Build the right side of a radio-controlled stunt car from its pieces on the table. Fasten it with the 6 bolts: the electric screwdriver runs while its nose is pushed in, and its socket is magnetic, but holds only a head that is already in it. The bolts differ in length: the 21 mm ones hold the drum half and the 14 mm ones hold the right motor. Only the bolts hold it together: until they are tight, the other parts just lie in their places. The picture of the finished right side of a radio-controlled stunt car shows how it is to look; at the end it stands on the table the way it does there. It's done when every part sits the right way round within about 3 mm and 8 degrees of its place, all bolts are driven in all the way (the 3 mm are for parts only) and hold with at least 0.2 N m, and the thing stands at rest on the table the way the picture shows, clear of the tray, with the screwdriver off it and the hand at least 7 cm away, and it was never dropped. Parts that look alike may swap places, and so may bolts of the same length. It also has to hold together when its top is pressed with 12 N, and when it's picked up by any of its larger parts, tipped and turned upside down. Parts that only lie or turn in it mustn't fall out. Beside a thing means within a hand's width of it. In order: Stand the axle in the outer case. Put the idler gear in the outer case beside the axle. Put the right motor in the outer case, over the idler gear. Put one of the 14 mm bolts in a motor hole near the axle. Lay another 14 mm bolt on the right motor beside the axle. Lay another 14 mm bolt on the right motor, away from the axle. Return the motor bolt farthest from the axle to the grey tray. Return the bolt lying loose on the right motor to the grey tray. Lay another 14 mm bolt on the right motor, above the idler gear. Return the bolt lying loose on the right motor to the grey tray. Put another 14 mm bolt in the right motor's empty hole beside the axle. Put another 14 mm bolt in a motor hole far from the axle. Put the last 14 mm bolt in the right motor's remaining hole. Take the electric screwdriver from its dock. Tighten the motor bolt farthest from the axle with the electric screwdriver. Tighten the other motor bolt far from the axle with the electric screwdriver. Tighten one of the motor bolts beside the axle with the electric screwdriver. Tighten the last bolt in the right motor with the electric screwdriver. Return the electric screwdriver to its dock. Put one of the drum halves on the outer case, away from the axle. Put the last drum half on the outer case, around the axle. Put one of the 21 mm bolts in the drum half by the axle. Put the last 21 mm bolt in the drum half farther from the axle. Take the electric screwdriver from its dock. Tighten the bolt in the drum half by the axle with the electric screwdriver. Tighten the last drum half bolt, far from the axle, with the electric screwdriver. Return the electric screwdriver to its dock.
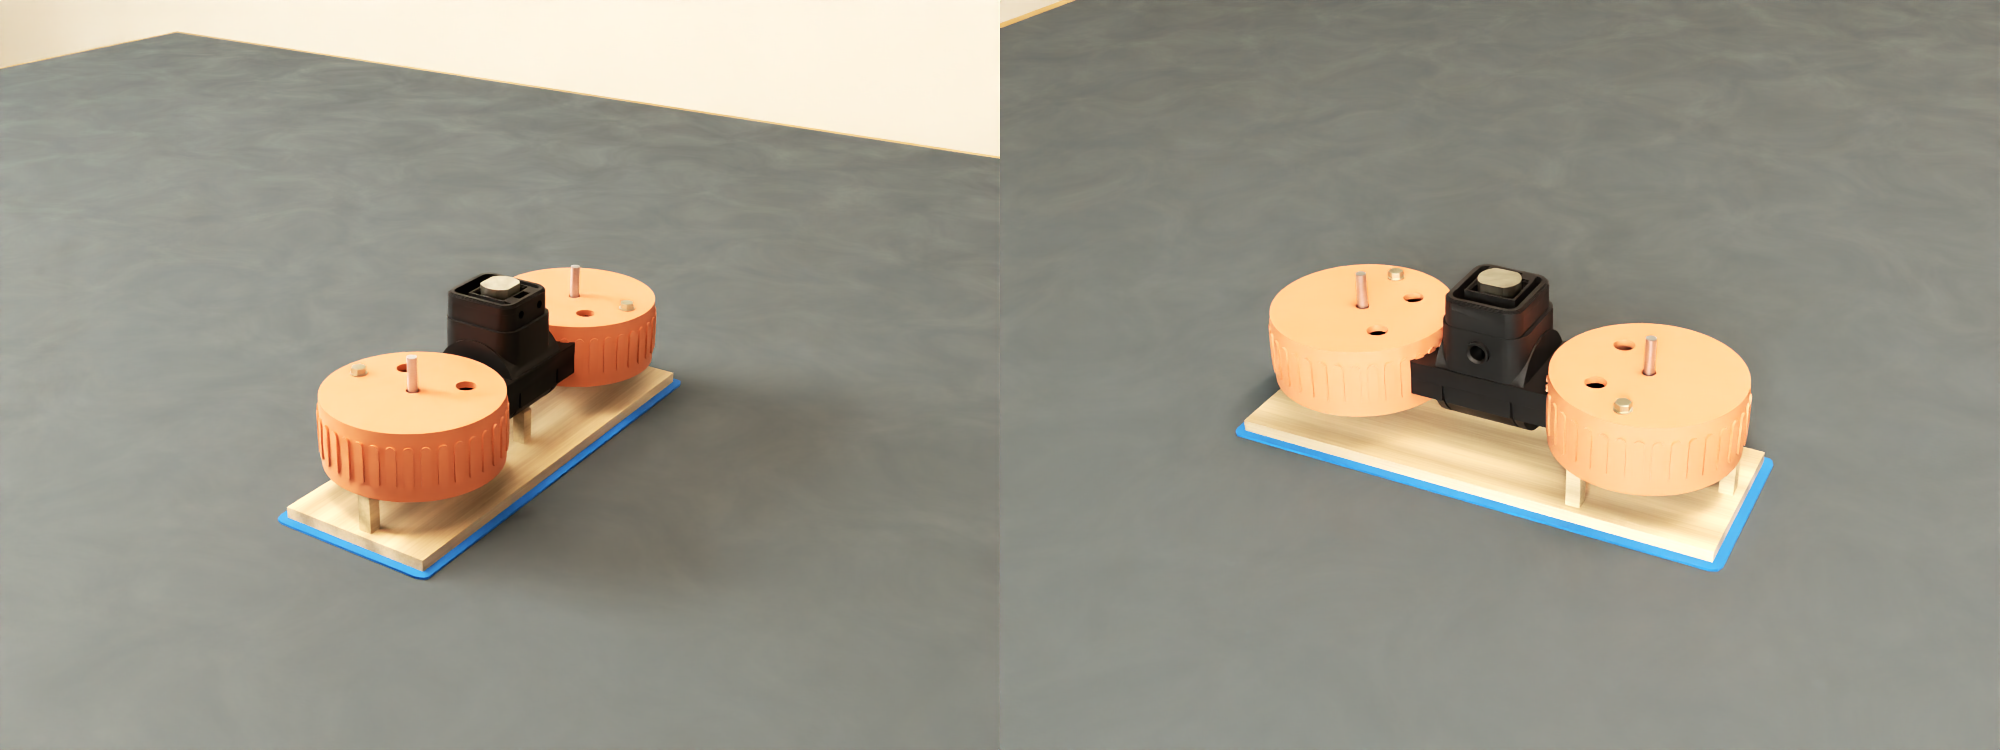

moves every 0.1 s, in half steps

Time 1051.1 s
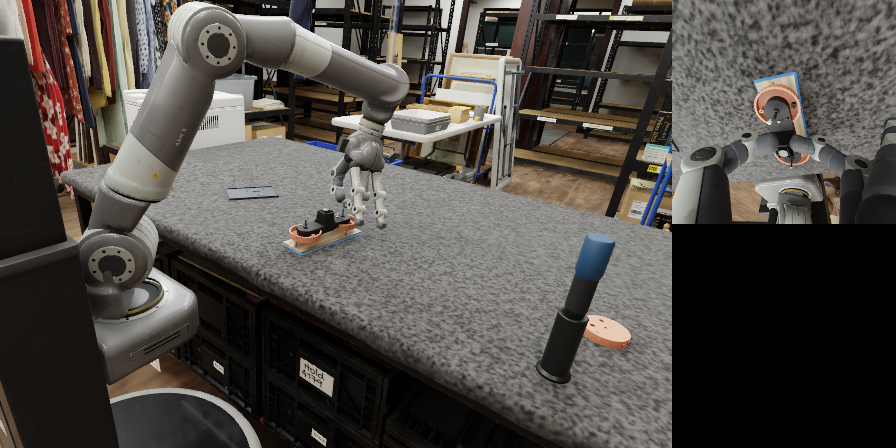C524 R507586482475597496550509414013t500481658i530625657m500517660r470624657e447501429

R493502501517444482500m500501500
R496504500518444485500m500501500
R496506498518452487500t500499500m500501500
R498508499516460491500
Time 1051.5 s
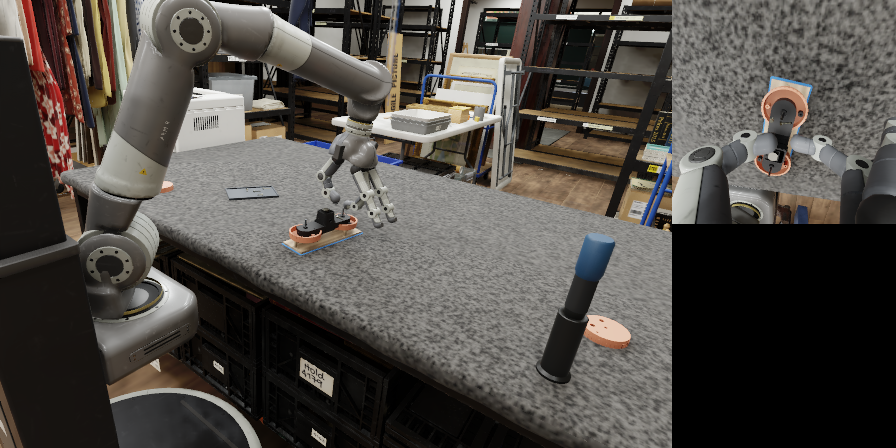C524 R507587481487599502581512442015t500480658i530625657m500518660r470624657e438498425

R500510500513470493500
R499510502509478496500
R498508499505488498500
R500508500503496499500
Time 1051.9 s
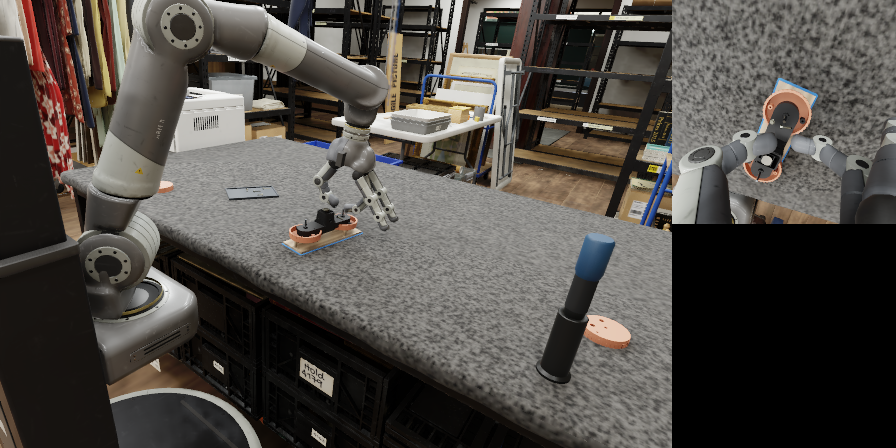C524 R507589482489599506588513455016t500479658i530625657m500518660r470624657e436497424

R500504500
R500500500500500500500
hold
R500500500
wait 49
R497500501
R495500504
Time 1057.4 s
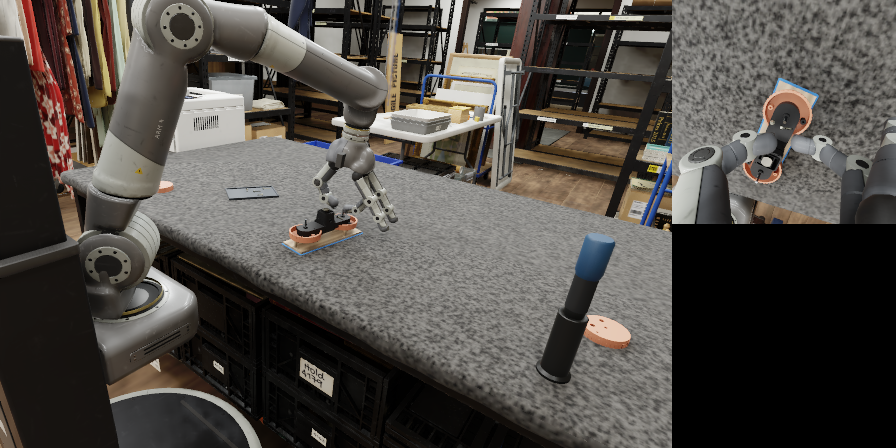C524 R506590482489599506589513455016t500479658i530625657m500518660r470624657e436497424

R490502510500502500500
R484502512500504500500
R482502513500504500500
R483504514
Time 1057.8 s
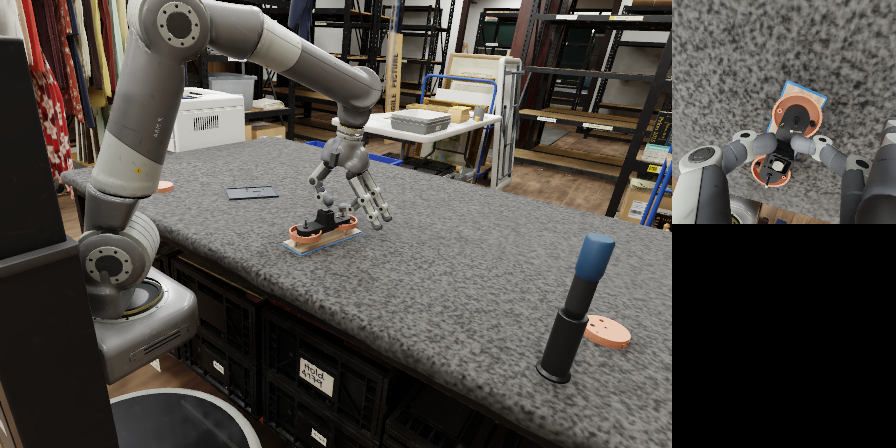C524 R503590485489599506588513453016t500479658i530625657m500518660r470624657e434496424

R487508511500502500500
R492508507500502500500
R496508503
R499508502
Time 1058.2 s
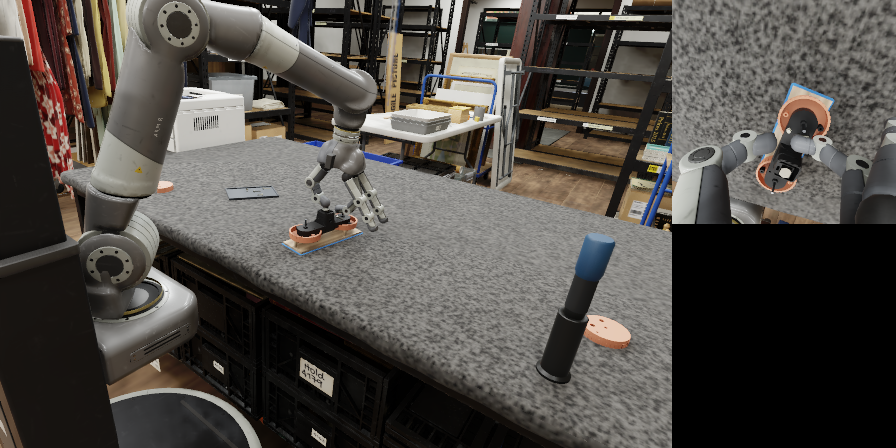C524 R501592486489599506587513452016t500479658i530625657m500518660r470624657e434496424

R500508500
hold
hold
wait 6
R500502500
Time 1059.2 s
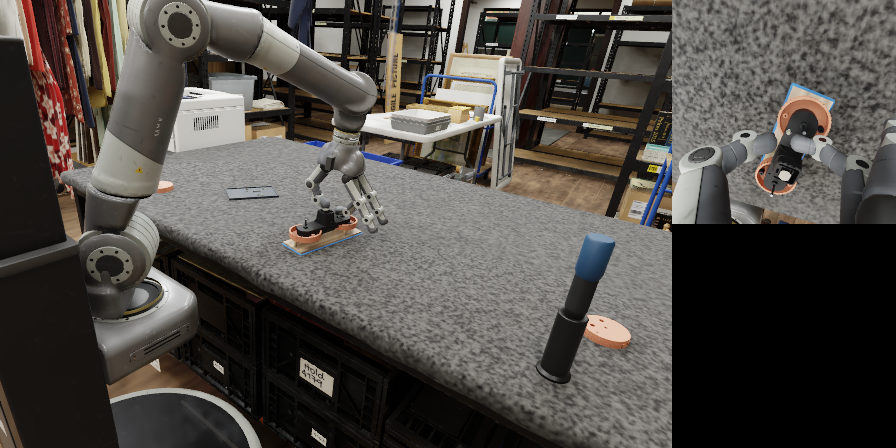C524 R501593486489599506587513452016t500479658i530625657m500518660r470624657e434496424

R500506500
R500508500e505508496
hold
hold
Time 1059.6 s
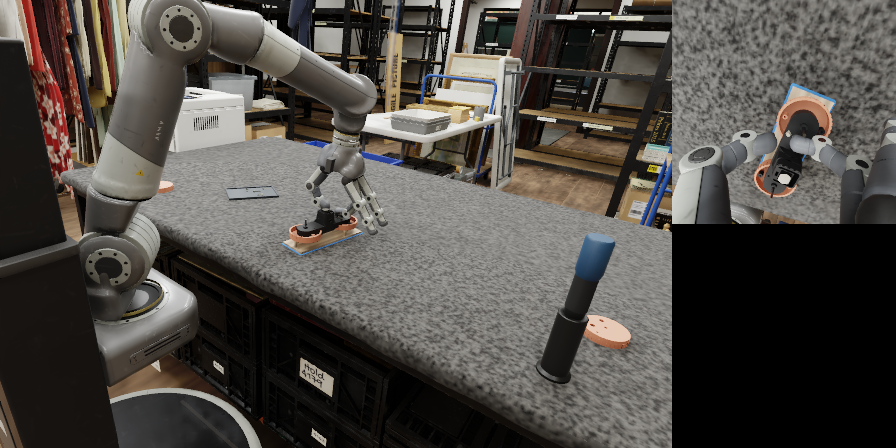C524 R502594486489599506587513452015t500479658i530625657m500517659r470624657e435497424

Rm500502501
hold
hold
Rm500502501
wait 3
